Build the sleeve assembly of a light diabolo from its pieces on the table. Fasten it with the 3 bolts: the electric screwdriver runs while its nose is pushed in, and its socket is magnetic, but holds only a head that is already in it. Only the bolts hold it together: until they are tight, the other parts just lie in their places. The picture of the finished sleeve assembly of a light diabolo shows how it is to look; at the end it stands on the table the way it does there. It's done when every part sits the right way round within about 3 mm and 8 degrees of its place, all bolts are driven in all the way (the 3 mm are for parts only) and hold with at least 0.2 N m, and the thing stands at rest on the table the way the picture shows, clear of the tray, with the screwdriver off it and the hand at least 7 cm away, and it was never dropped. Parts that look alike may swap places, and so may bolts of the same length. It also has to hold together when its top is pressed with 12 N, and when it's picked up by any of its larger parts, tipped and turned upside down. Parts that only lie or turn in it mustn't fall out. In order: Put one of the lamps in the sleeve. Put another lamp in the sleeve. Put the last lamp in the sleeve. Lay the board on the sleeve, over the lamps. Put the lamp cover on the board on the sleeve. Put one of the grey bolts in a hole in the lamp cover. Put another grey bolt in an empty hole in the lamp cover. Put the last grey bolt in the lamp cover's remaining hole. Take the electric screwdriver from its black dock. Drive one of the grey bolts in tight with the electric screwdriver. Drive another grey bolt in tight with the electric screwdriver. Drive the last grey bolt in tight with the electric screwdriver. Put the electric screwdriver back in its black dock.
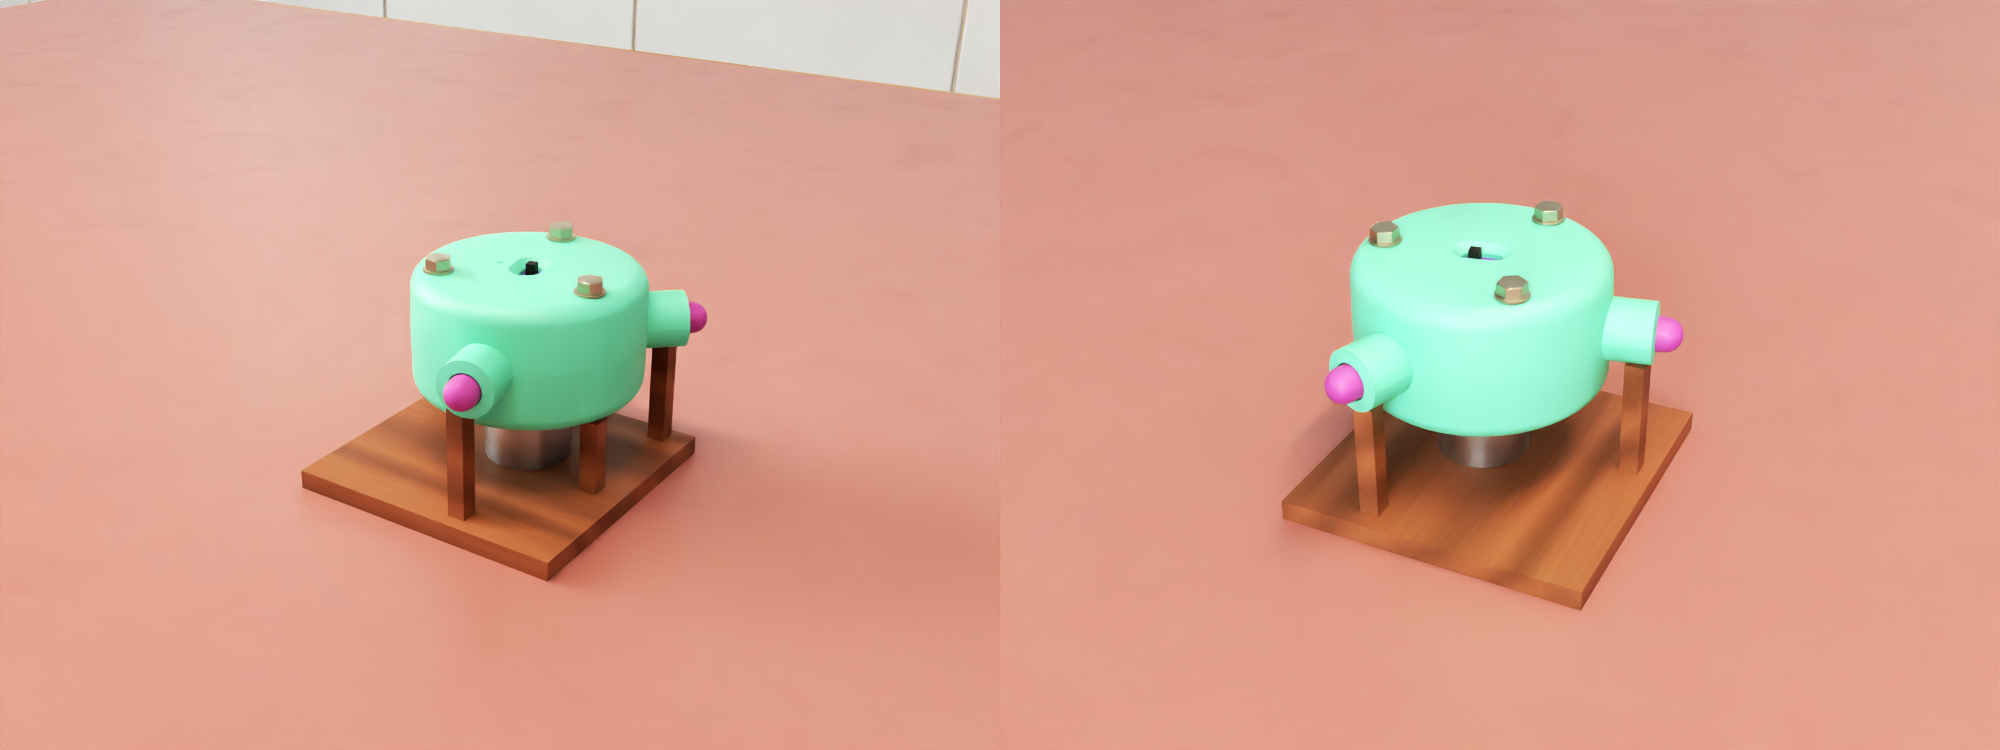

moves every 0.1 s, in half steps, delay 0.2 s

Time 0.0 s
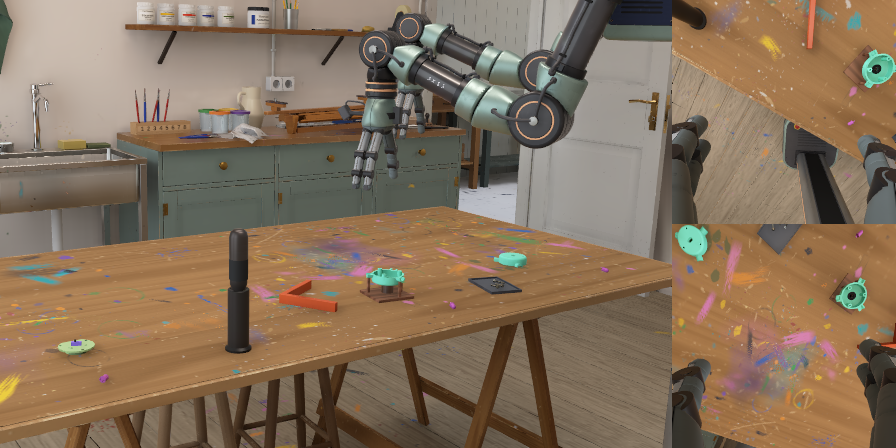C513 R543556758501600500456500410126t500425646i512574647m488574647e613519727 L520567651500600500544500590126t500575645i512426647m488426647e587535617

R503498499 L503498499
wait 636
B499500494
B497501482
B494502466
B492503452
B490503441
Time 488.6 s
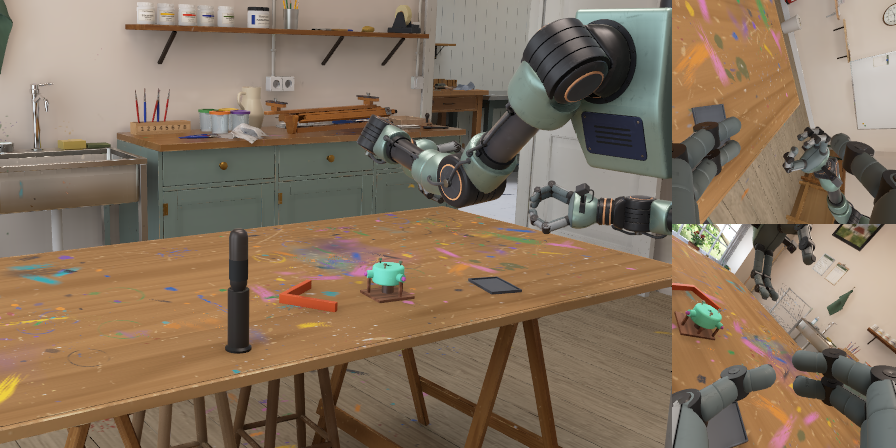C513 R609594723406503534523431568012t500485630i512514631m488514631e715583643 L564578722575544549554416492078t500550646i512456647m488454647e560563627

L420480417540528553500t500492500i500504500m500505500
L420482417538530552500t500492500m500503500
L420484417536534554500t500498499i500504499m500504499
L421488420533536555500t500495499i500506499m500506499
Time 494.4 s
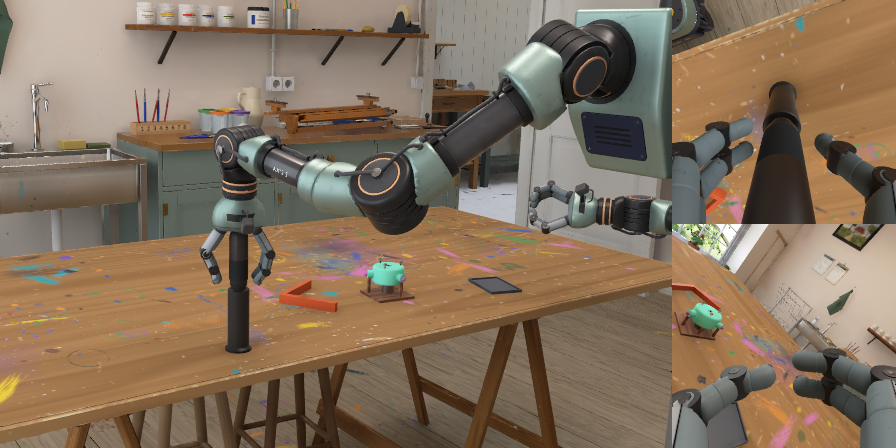C513 R609594723406503534523431568012t500485630i512514631m488514631e715583643 L457609618496599511404500474054t500536645i512465646m488465646e521560561

hold
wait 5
L503500499
L503502499
L503504499
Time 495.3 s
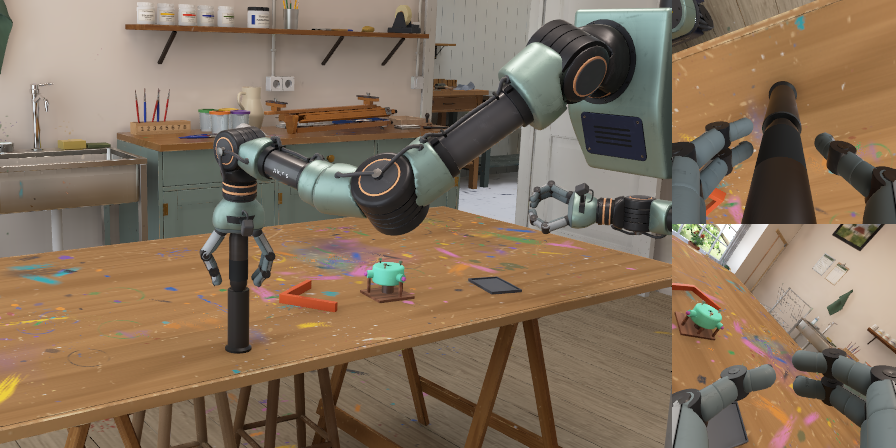C513 R609594723406503534523431568012t500485630i512514631m488514631e715583643 L457609618496599511404499474054t500536645i512465646m488465646e521560561

hold
L503504499
Lt500496500i500504500m500504500
L501502498t500489500i500511500m500512500
Lt500488500i500511500m500512500
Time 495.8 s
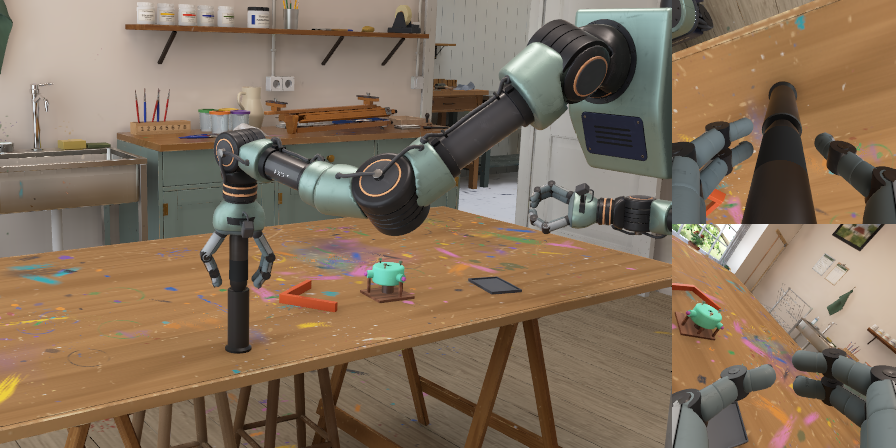C513 R609594723406503534523431568012t500485630i512514631m488514631e715583643 L457610618496599511404499474054t500536645i512465646m488465646e521560561

Lt500489500i500511500m500512500
Lt500489500i500511500m500512500
Lt500490500i500511500m500510500
Lt500497499i500502499m500502499
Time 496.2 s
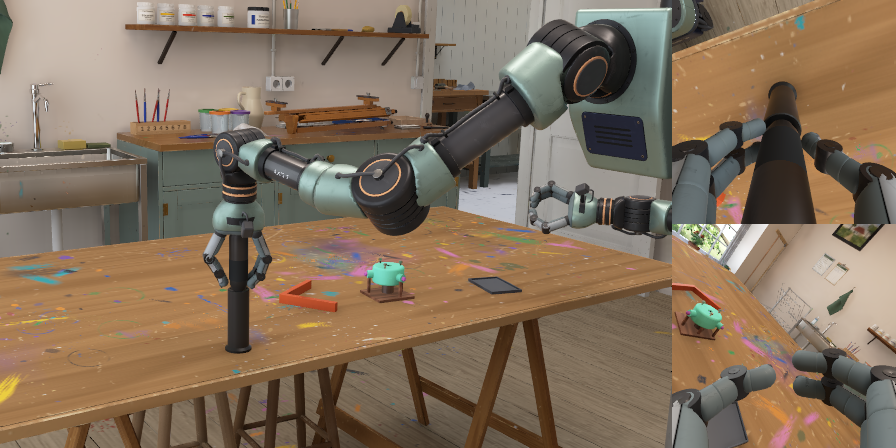C513 R609594723406503534523431568012t500485630i512514631m488514631e715583643 L457610618496599511404499474028t500523645i512477646m488478647e521560562

Lt500490495i500508496m500507496
Lt500482491i500513494m500513494
Li500514495
Lt500481492i500516495m500516494
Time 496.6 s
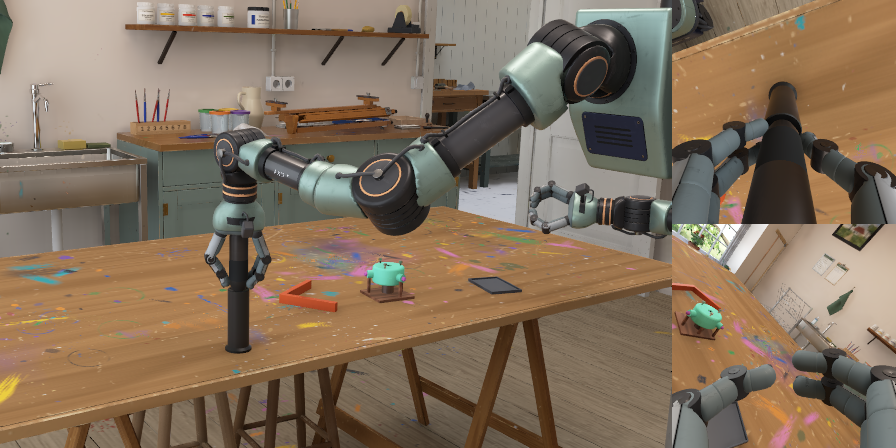C513 R609594723406503534523431568012t500485630i512514631m488514631e715583643 L457610618496599511404499474024t500520645i512478646m488480646e521560562

L503502499
hold
Lm500515495
hold
L501504498
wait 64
R496500499t500494500i500505500m500505500 L503502499
R484504498496498501500t500486500i500514500m500514500 L501498498
R467510498490496503500t500495500i500504500m500505500 L501490498
R446516497486494503500t500492500i500509500m500509500 L501474498
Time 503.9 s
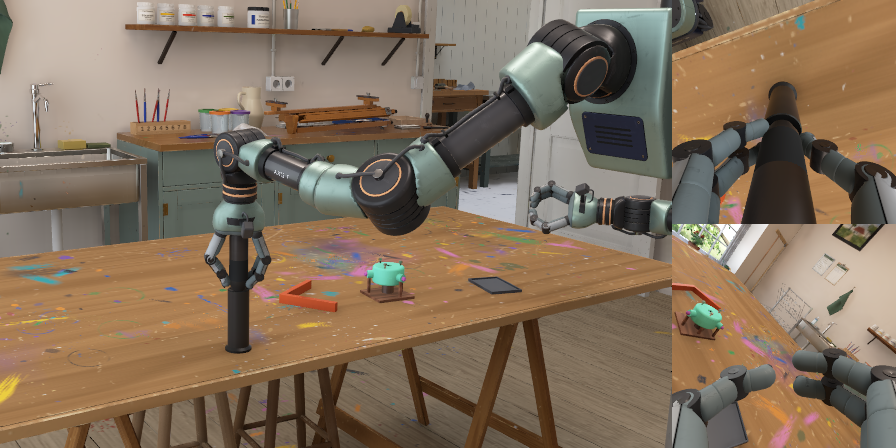C513 R608594723406503534523431568014t500484630i512515631m488515631e715583643 L457610618496599511404499474023t500520645i512479646m488481646e521560562

R430522494482492504500t500498500i500503499m500502499 L501452498498500499500
R420526492479492505500t500490502i500511502m500511502 L501426498
R417528493477492504500t500498500i500502500m500502500 L499412496
R419526496478490503500t500493502i500509505m500509505 L499406497
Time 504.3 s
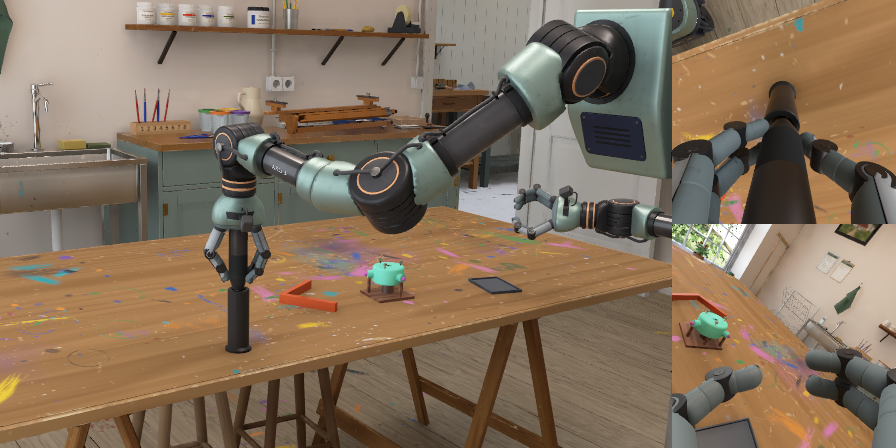C513 R598597723405504530521438575035t500474630i512525631m488525631e702588642 L457606618497599511404500474023t500520645i512479646m488481646e520559561

R420526496478490503500t500495503i500507505 L503408503
R422528497476490502500t500490511i500511513m500511513 L512420513502504501500
R420528498476490502500t500479514i500515511m500515511 L527438525505510504500
R410530501476490502500t500478510i500524508m500524508 L544460542508516507500
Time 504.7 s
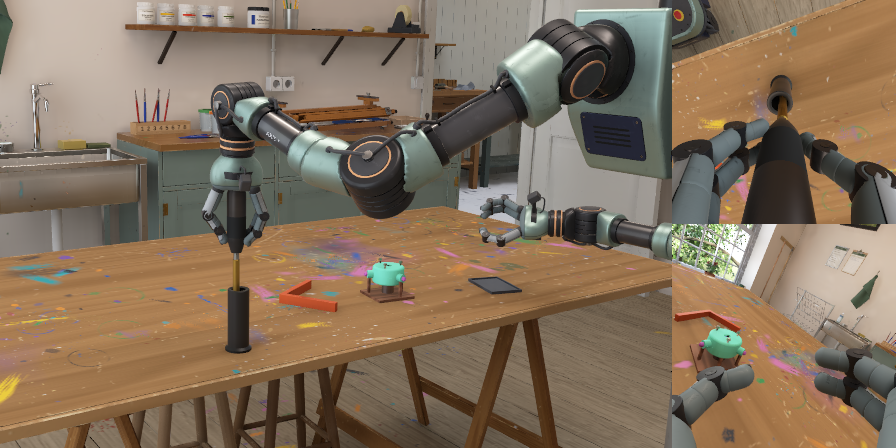C513 R580603722403505524518451585050t500466632i512534635m488534635e683591643 L457588618497599510404500474023t500520645i512479646m488481646e516553561

R404534501474492501500t500476504i500523503m500524503 L556482557511520510500
R397536503472490500500t500484500i500517500 L563496572513524511500
R402536500472490500500t500489500i500509500m500509500 L565504579513526511500
R418532498477492500500 L567508580510526512500
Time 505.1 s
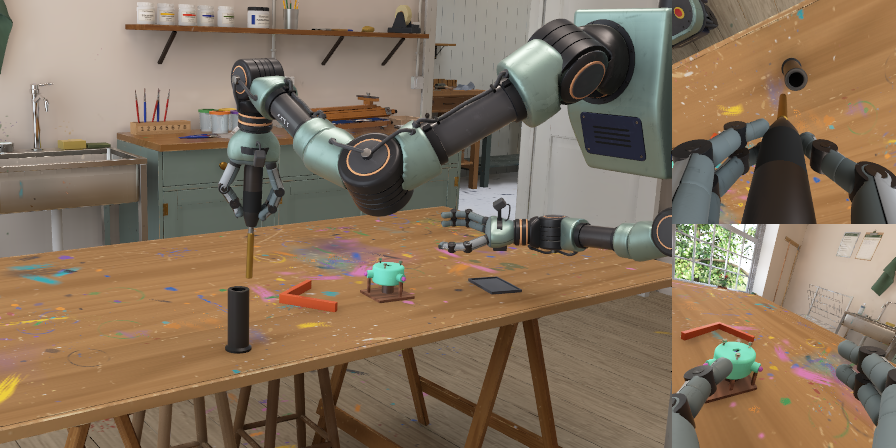C513 R560610722401507516513468594100t500442646i512559647m488559647e665589650 L464580626493598516401496483023t500520645i512479646m488481646e516553561

R442528496484494498500t500498500 L567506578509526512500
R469518497492498499500 L568504576507526511500
R486508497496500499500 L568504576505528510500
R499502497498500499500 L566506575502528507500
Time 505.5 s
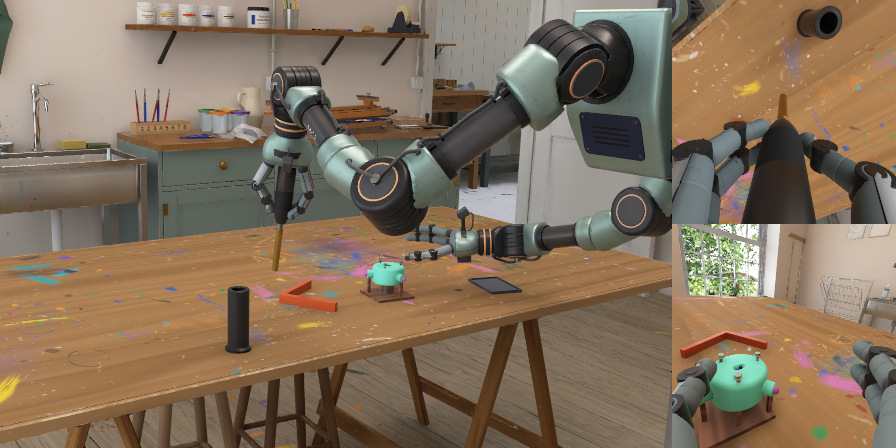C513 R542618721401508509507484598120t500431646i512568647m488568647e650582662 L477582643489596525401488501023t500520645i512479646m488481646e522563569

R503498499 L566506575500526506500
L569504579498526506500
L569500579496526505500
L564500577493526502500
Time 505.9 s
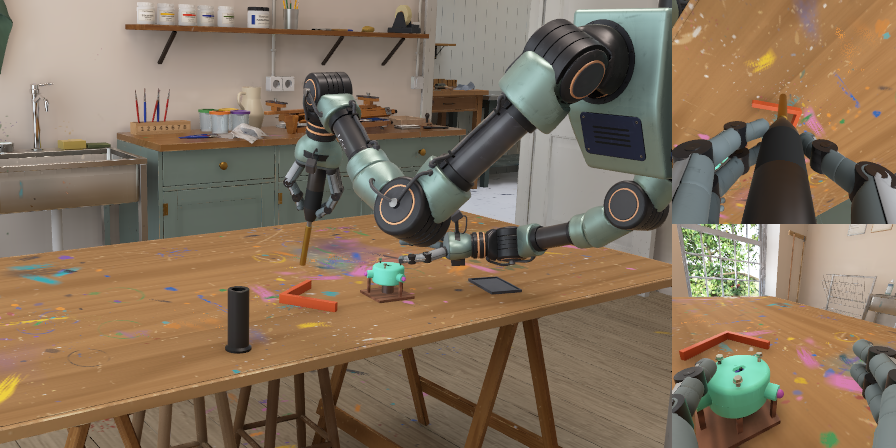C513 R540619721401508508507486599120t500431646i512568647m488568647e648580663 L490584658488595529404482520023t500520645i512479646m488481646e533571585

L562504576491526501500
L562504576490526498500
L565504577488528498500
L564502575487528495500
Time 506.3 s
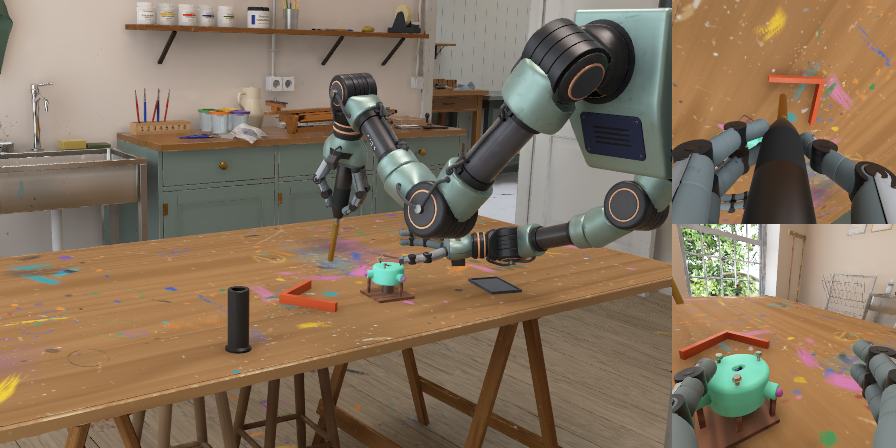C513 R540619721401508508507486599120t500431646i512568647m488568647e648580663 L503585675492596526410482539023t500520645i512479646m488481646e546573605

L563502572486526493500
L562500576486526493500
L557502572486524493500
L547506558490520492500
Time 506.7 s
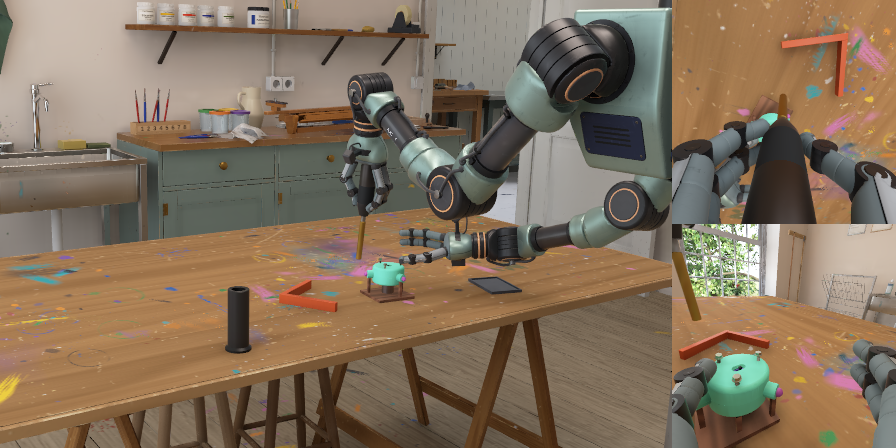C513 R540619721401508508507486599120t500431646i512568647m488568647e648580663 L517587691500598518419490557023t500520645i512479646m488481646e556566622

L535508538492514493500
L518508520
L508502507
L503500499500500500500
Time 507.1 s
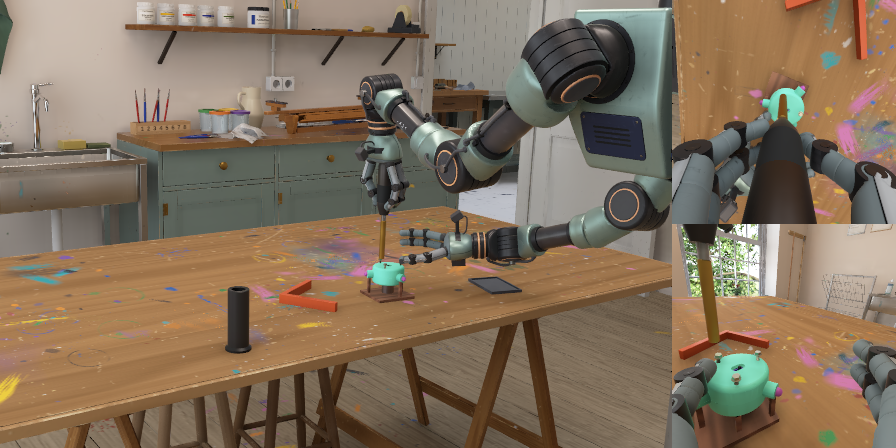C513 R541619721401508508507486599120t500431646i512568647m488568647e648580663 L527589703507599508428500569023t500520645i512479646m488481646e560557632

hold
hold
L501496498502500501500
hold
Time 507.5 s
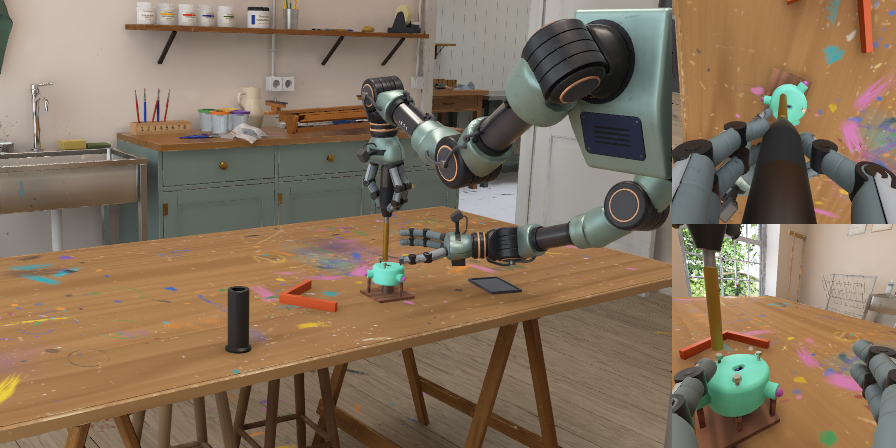C513 R541619721401508508507486599120t500431646i512568647m488568647e648580663 L527590704508599507429501570023t500520645i512480646m488481646e560556633

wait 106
Lt500482493
hold
hold
hold
hold
hold
hold
hold
hold
hold
hold
hold
hold
hold
Lt500481492
hold
R499498497 L503496497
R494498498 L502498494
R490496498
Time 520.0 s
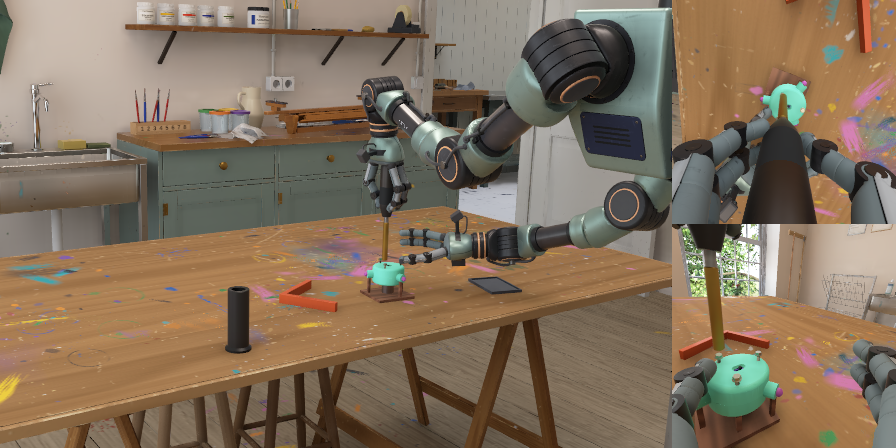C513 R540619721401508508507486599120t500431646i512568647m488568647e648580663 L527590704508599508429500570023t500520645i512480646m488481646e560556633

R486498497 L501498496
R484498496 L503498497
R486500497498500499500 L506500496
R495502496
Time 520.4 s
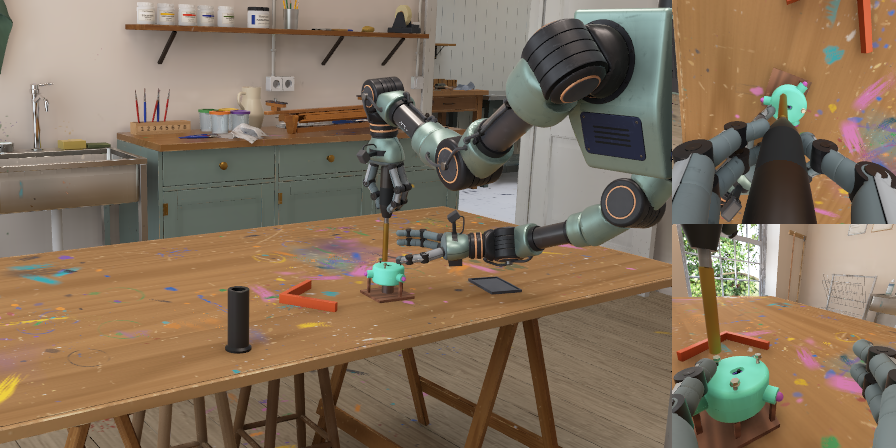C513 R538619721401508508507486599120t500431646i512568647m488568647e646579665 L527590704508599508429500570023t500520645i512480646m488481646e560556633

R499500497
hold
hold
hold
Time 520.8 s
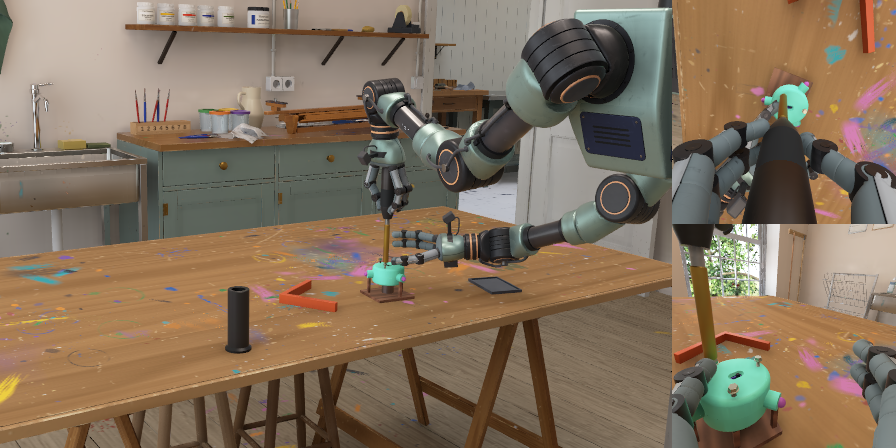C513 R536620721401509508507487599120t500431646i512568647m488568647e644577666 L528591704508599508429500570023t500520645i512480646m488481646e560557633

L501496498
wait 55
L501498498
L501502498
L501506496
L503508497
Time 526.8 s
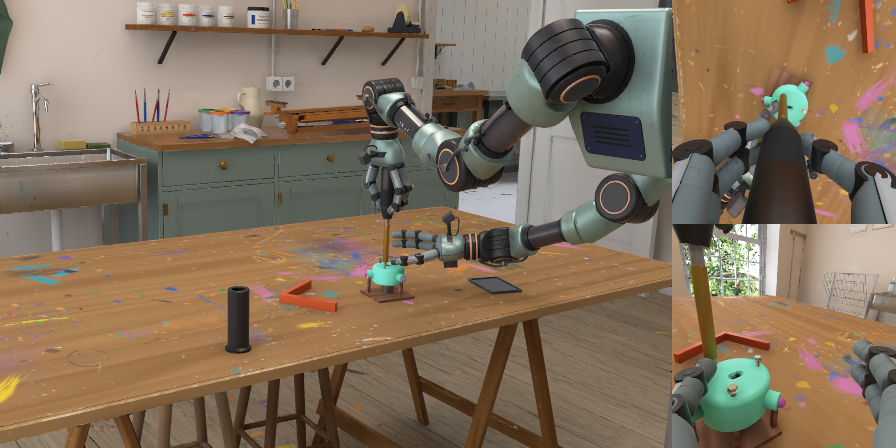C513 R536620721401509508507487599120t500431646i512568647m488568647e644577666 L528591704508599508429500570023t500520645i512480646m488481646e560557633

L503508497
L501508496
L501508496
hold
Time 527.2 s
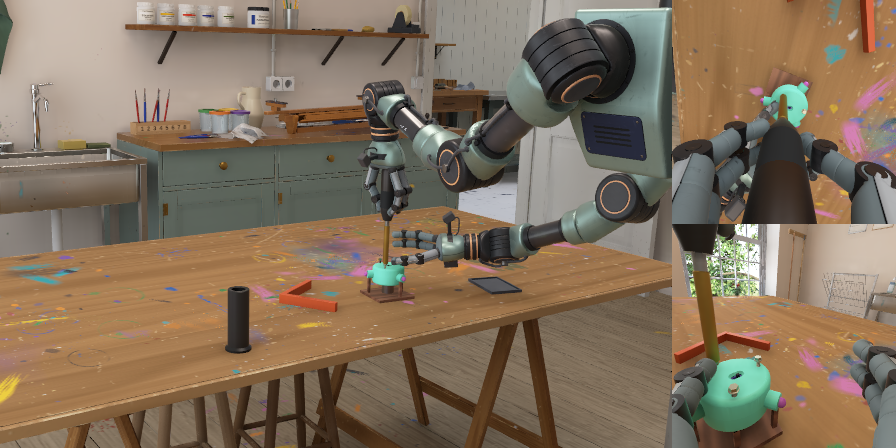C513 R536620721401509508507487599120t500431646i512568647m488568647e644577666 L528592704507599508429499570023t500520645i512480646m488481646e560557632

hold
hold
L501506498
L501508498
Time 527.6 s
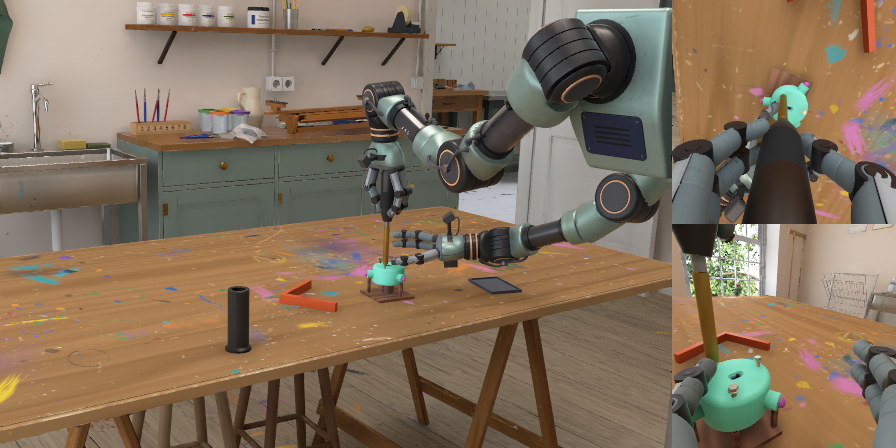C513 R536620721401509508507487599120t500431646i512568647m488568647e644577667 L528593704507599508429500570023t500520645i512480646m488481646e560557632

hold
hold
hold
L503504497
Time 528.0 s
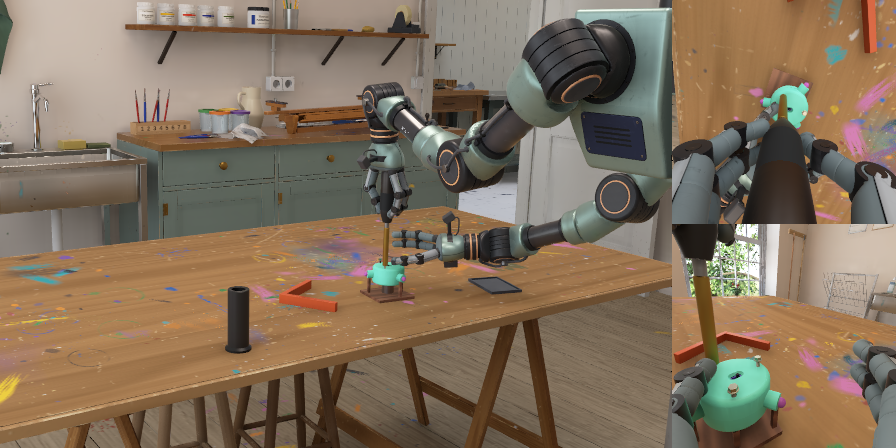C513 R536620721401509508507487599120t500431646i512568647m488568647e644577667 L528593704508599508429500570023t500520645i512480646m488481646e560557632

L503506497
hold
hold
hold
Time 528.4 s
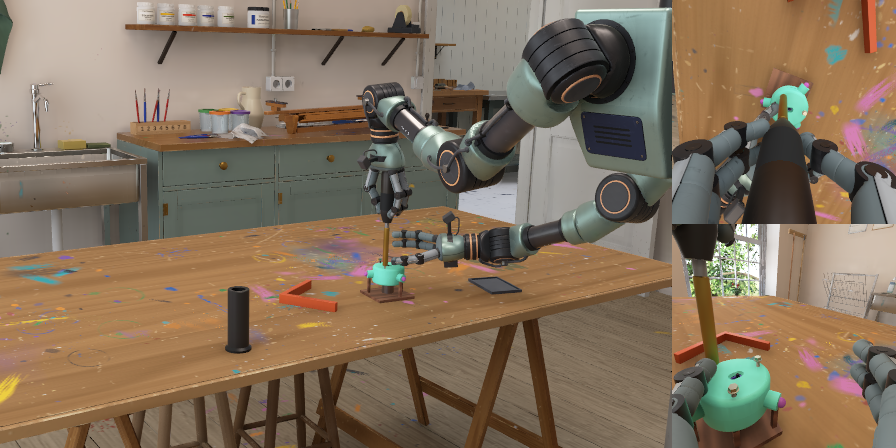C513 R536620721401509508507487599120t500431646i512568647m488568647e644577666 L528593704507599508429500570023t500520645i512480646m488481646e561557632

hold
hold
hold
hold
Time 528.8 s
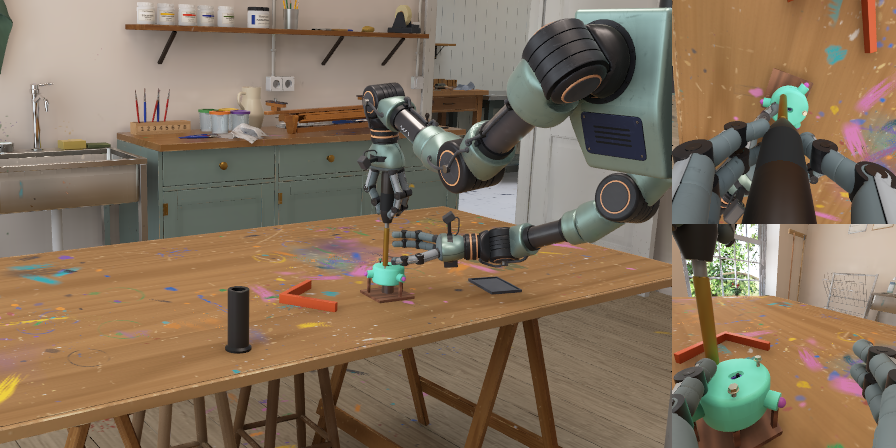C513 R536620721401509508507487599120t500431646i512568647m488568647e644577666 L528593704507599508429500570023t500520645i512480646m488481646e561557632

hold
hold
hold
hold
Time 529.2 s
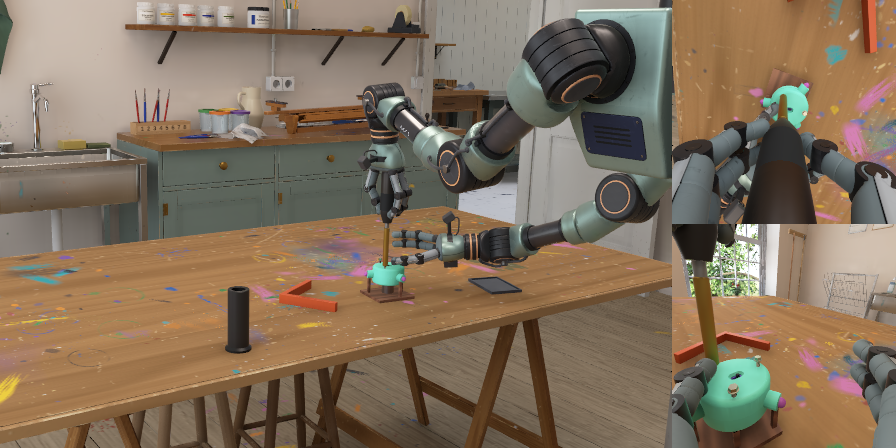C513 R536620721401509508507487599120t500431646i512568647m488568647e644577667 L528593704507599508429500570023t500520645i512480646m488481646e561558632

hold
hold
hold
hold
hold
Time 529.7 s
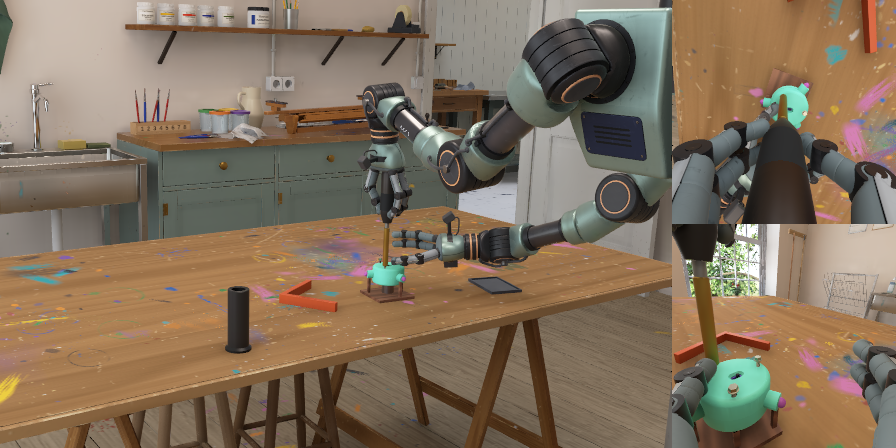C513 R536620721401509508507487599120t500431646i512568647m488568647e644577666 L528593704507599508429500570023t500520645i512480646m488481646e561558632

hold
hold
hold
hold
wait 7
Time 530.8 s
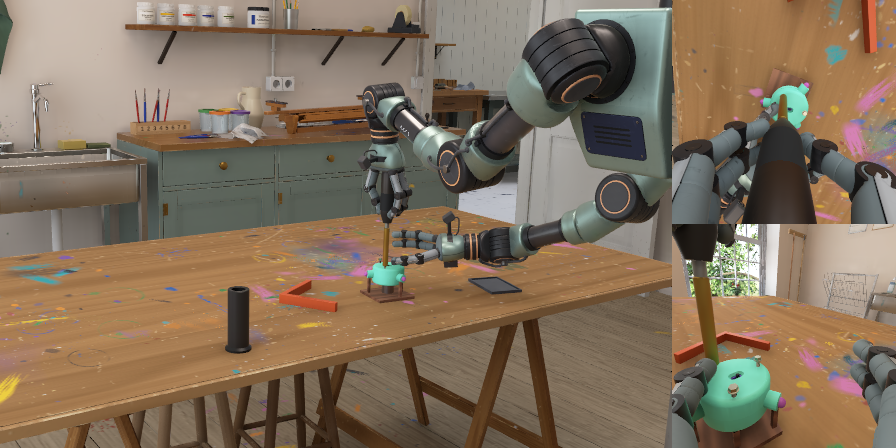C513 R536620721401509508507487599120t500431646i512568647m488568647e644577666 L528593704507599508429500570023t500520645i512480646m488481646e561558632

R503500499
R503506499
R501510498
R501512498
R501512498
R503512499 Lt500482492i500514495m500516494
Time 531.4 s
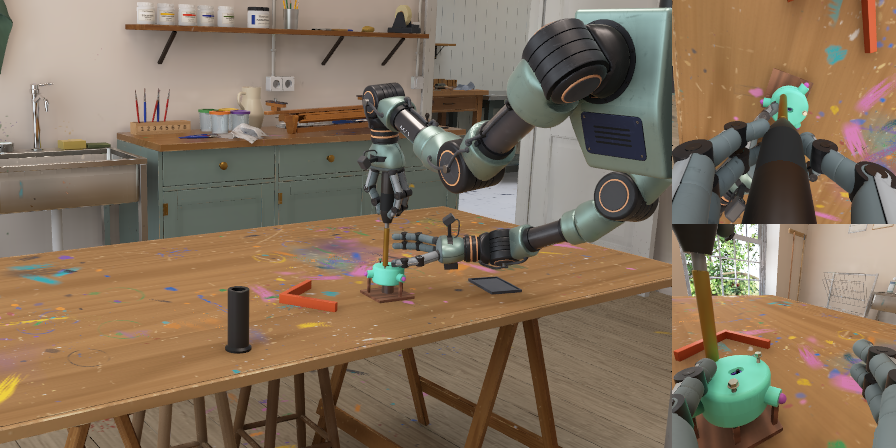C513 R536622721401509508507487599120t500431646i512568647m488568647e643576668 L528593704507599508429500570023t500520645i512480646m488481646e561558632

R503516497 Lt500481492i500513495m500521492
Lt500482492
R502504501 Li500504499m500516494
R503500499 Lt500489495i500502500
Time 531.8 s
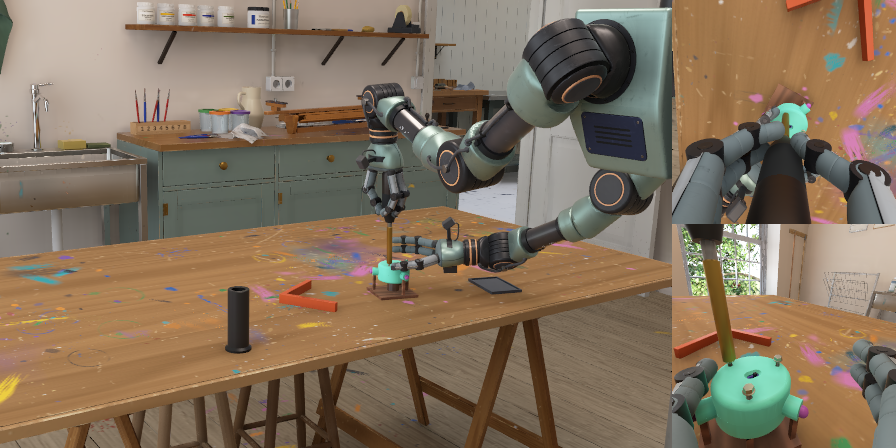C513 R536624721401509508506487599120t500431646i512568647m488568647e642574671 L527594703506600507428500570004t500510642i512494642m488484646e561557632

R503502497 Lt500492497
R503500497 L501500498t500511506i500491505m500492504
hold
L501496496
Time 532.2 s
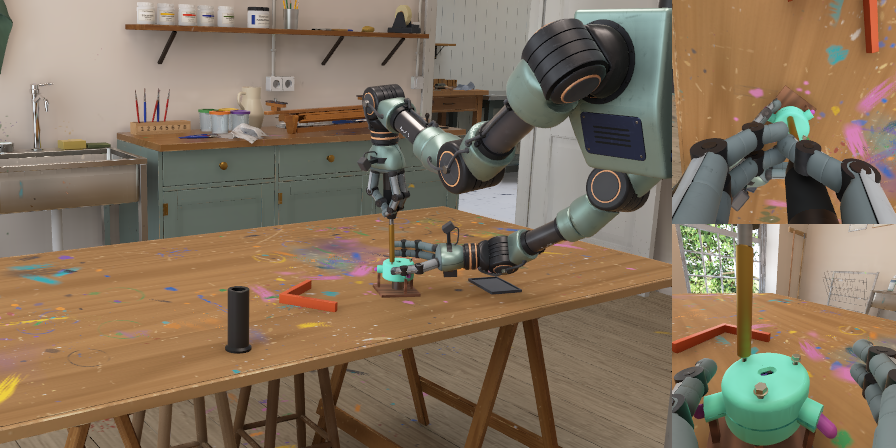C513 R536626721401509508507487599120t500431646i512568647m488568647e641573673 L528594704508599508429500570000t500503640i512495642m488496642e561558632

Lm500497501
hold
L503500499
hold
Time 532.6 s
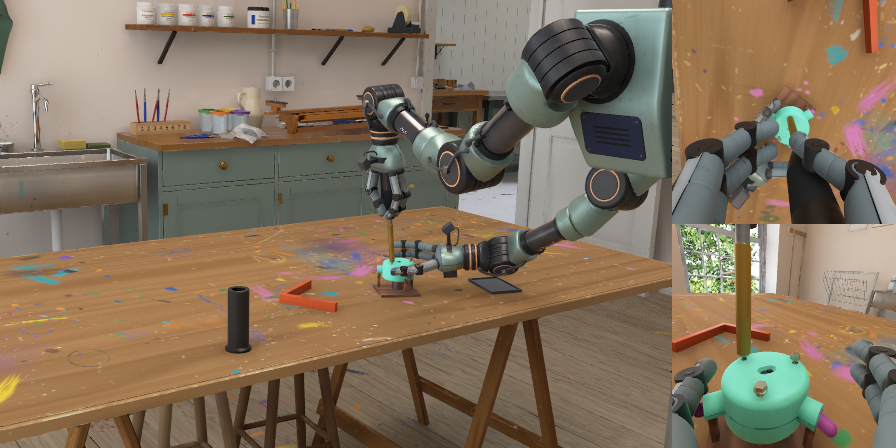C513 R536626721401509508507487599120t500431646i512568647m488568647e641572673 L528594704508599508429500570009t500514645i512487646m488487646e561558632

hold
hold
hold
hold
